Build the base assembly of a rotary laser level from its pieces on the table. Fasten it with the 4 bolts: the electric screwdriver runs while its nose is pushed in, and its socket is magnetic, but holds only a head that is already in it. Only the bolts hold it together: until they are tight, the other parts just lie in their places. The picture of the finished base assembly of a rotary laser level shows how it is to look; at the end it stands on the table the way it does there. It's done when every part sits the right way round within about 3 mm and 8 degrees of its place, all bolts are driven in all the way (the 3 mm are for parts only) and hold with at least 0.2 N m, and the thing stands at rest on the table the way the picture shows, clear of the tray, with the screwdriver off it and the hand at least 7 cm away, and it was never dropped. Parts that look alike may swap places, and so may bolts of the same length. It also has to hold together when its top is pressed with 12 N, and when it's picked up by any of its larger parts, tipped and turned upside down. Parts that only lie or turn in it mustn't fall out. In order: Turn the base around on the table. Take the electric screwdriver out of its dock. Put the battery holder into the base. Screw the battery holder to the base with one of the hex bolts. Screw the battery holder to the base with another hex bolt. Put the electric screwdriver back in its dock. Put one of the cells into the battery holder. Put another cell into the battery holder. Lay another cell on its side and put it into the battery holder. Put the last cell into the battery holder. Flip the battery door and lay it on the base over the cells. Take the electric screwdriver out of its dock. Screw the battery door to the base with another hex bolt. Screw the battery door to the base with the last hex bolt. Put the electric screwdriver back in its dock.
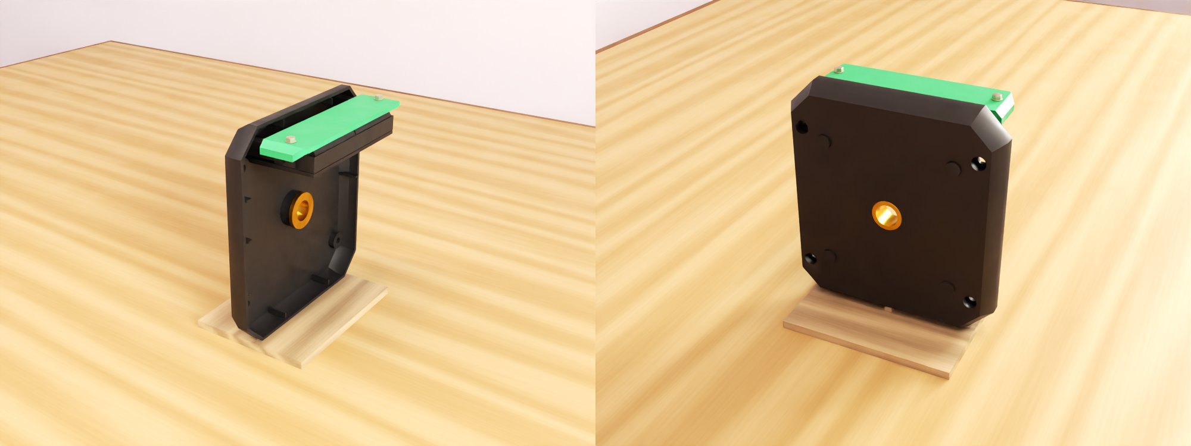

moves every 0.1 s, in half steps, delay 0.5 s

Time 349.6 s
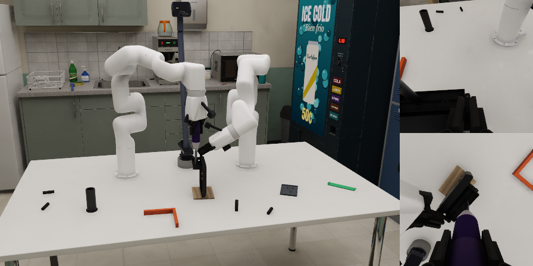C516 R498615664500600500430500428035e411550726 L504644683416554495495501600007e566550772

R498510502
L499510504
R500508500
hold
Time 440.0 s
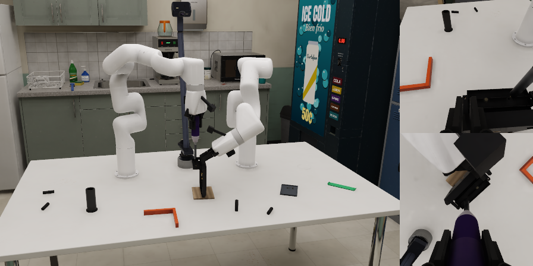C516 R497611674501600500436501423035e407550731 L507642656416554496496500600008e565552748

R500502500
R500502502
R500504502
R500498500
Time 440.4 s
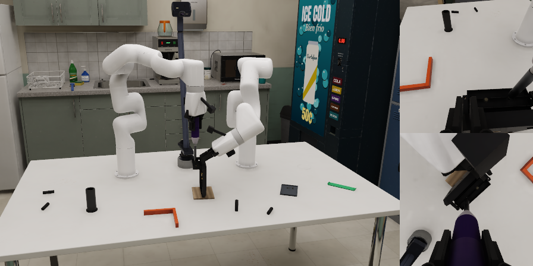C516 R497612673501600500436501423035e406550731 L507642656416554496496500600008e565552748

hold
hold
hold
hold
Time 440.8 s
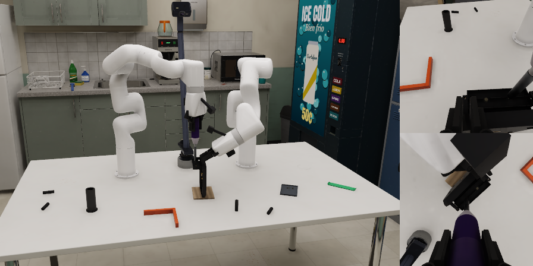C516 R497613673501600500436501423035e407550731 L507642656416554496496500600008e565552748

hold
hold
hold
hold
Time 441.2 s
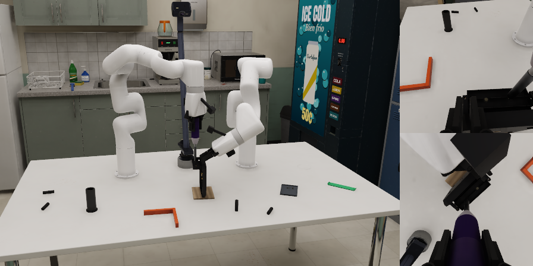C516 R497613673501600500436501423035e406550731 L507642656416554496496500600008e565552748

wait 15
R502498500
R502496500
R502494502
R501496504498500500500
hold
R500500502
hold
R500500500
R500502500
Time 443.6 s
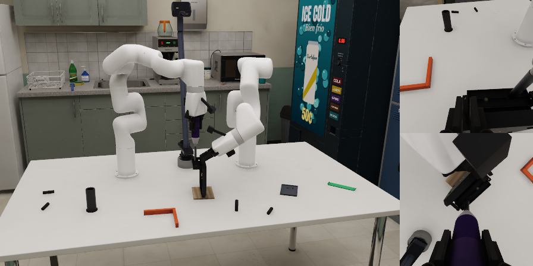C516 R498612674501600500436501423035e407550731 L507642656416554496496500600008e565552748

R500504500
R500504500
R500504500
R500504500
R500504500
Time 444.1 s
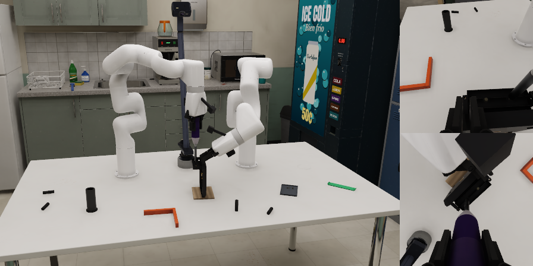C516 R498612674501600499436500423035e406550731 L507642656416554496496500600008e565552748

R500498500
hold
hold
hold
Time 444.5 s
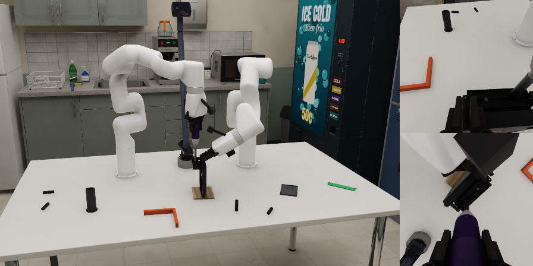C516 R497614674501600499436500423035e406550731 L507642656416554496496500600008e565552748

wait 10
R498498500
hold
hold
R500498500
hold
hold
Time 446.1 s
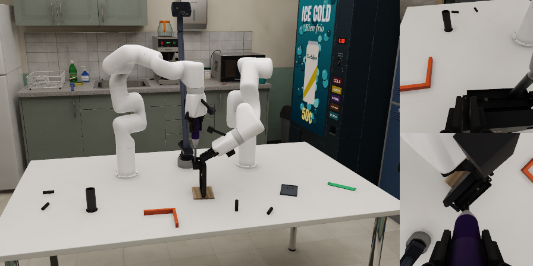C516 R497614674501600499436500423035e406550731 L507642656416554496496500600008e565552748

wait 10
R500500500
R500504500 L500506500
R500508500 L500510500
R500510502 L500512500
R500510502 L500510500
R500510502 L500510500
L500510500
L500514500
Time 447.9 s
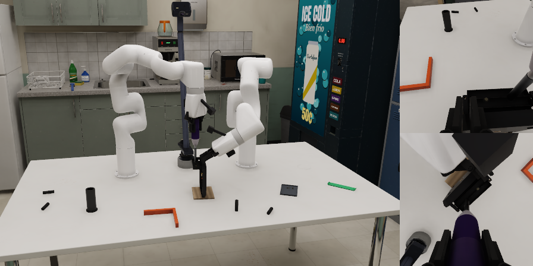C516 R497614674501600500436500423035e406550731 L507642656416555496496501600008e565552748

R500510500
L500514502
R498510500 L500512502
R498510502
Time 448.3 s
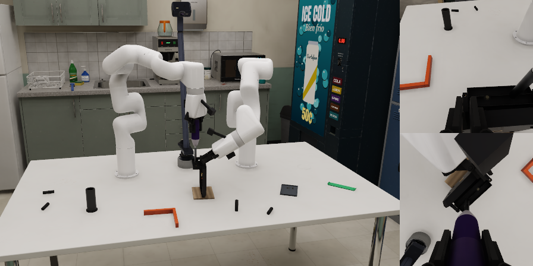C516 R497615674501600499436500423035e406550731 L507644656416554496496501600008e566552746

hold
hold
L500510502
R500512502
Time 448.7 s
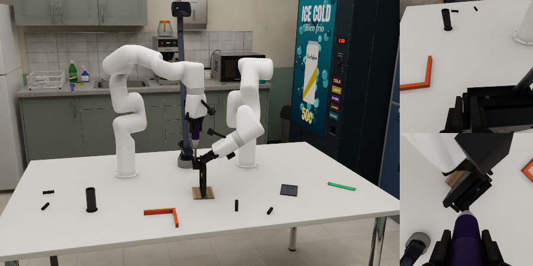C516 R498615674501600499436500423035e406550731 L507644656416554496496501600008e566552746

hold
L500512502
hold
hold
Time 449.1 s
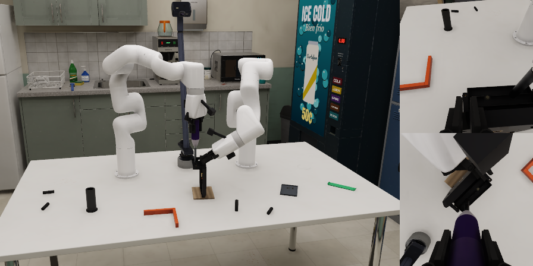C516 R497615674501600499436500423035e406550731 L507644656416554496496501600008e566552746

hold
hold
L500510502
hold
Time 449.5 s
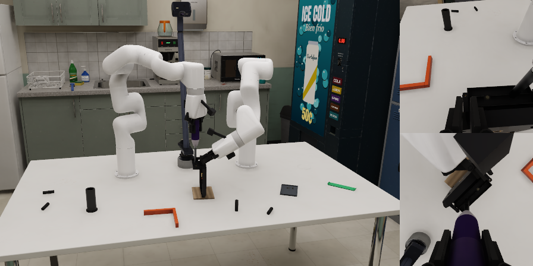C516 R497615674501600499436500423035e406550731 L507644656416554496496501600008e566552746

R500510500 L500512502
R500512500
hold
hold
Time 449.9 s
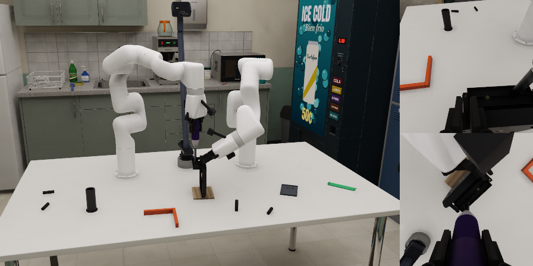C516 R497615674501600499436500423035e406550731 L507644656416554496496501600008e566552746

L500510502
hold
L500512502
hold
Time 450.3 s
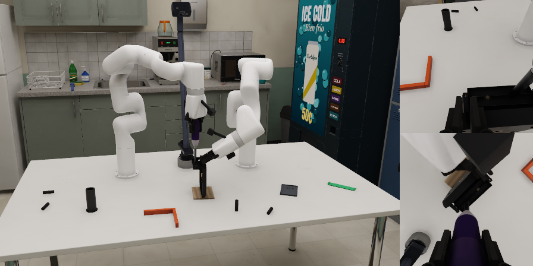C516 R497615674500600499436500423035e406550731 L507644656416554496496501600008e566552746

hold
hold
hold
L500510502
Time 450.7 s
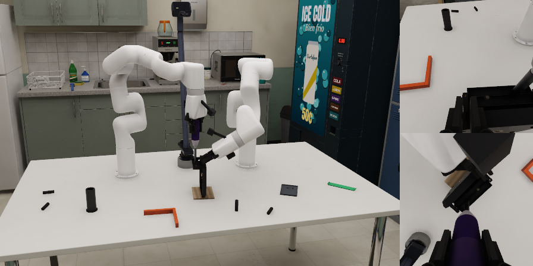C516 R497615674500600499436500423035e406550731 L507644656416554496496500600008e566552746

R500510502
L500512502
hold
R500512500
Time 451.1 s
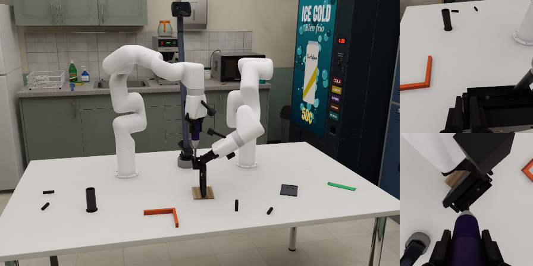C516 R497615674500600499436500423035e406550731 L507644656416554496496501600008e566552746

hold
hold
hold
L500510502
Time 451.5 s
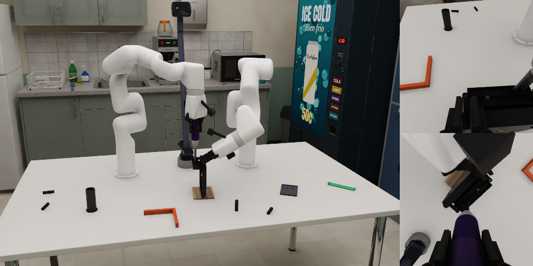C516 R497615674500600499436500423035e406550731 L507644656416554496496501600008e566552746

hold
hold
hold
hold
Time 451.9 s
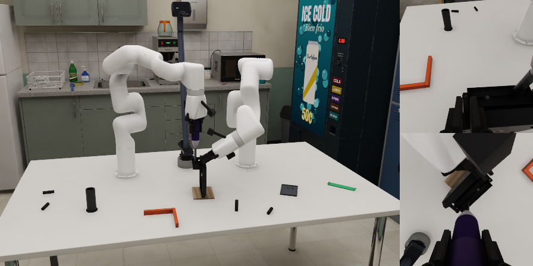C516 R497616674500600499436500423035e406550731 L507644656416554496496501600008e566552746

hold
hold
hold
L500512502
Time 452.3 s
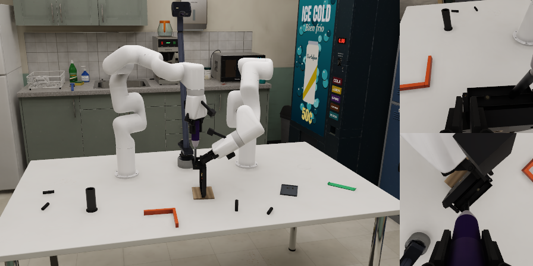C516 R497616674500600499436500423035e406550731 L507644656416554496496501600008e566552746

hold
hold
hold
hold
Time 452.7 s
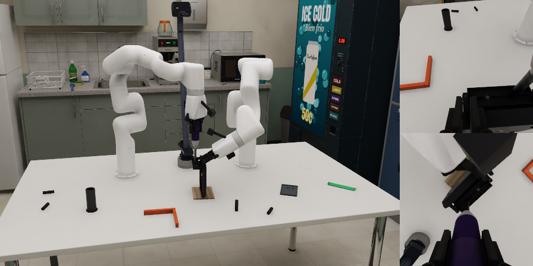C516 R497616674500600499436500423035e406550731 L507644656416554496496501600008e566552746

hold
hold
hold
hold
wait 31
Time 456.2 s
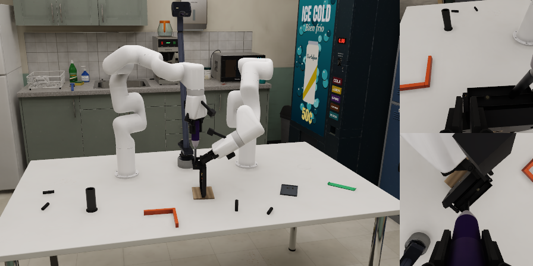C516 R497616674500600499436500423035e406550731 L507644656416554496496501600008e566552746

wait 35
R500508502
R500504502
R500498502
R500494500
R500492500
R500484500
R500476500 L500510502
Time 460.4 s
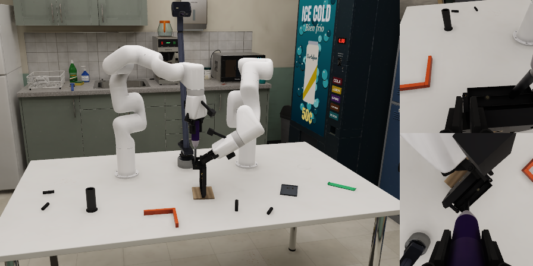C516 R497616674500600499436500423035e406550731 L507644656416554496496501600008e566552746

R500474500 L499506504
R498480500 L499500504
R500480500 L500492502
R496472499 L502478500502498498540
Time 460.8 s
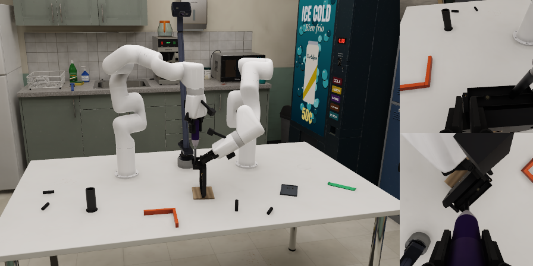C516 R497615674501600499436500423035e406550731 L507644656416554496496501600008e566552746

R481458492500506500500 L509460496507494495540
R459450481500514500500e490502520 L522456490518488491540
R431470468500522500500 L538476483533478488540
R413498458500528500500 L549502477542468482539
